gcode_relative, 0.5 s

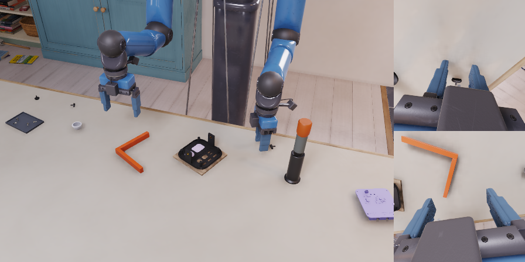R 459 -225 138, -1 0 -100, 0 -100 0, 94. L 352 214 26, 0 0 -100, -90 -43 0, 40. Base. Camera 1292 293 807, -74 -24 -62, -31 95 0

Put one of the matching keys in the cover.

T2 G91 G1 X-11.1 Y20.5 Z-10.8 A-0.1 B0.0 C1.4 S37.3
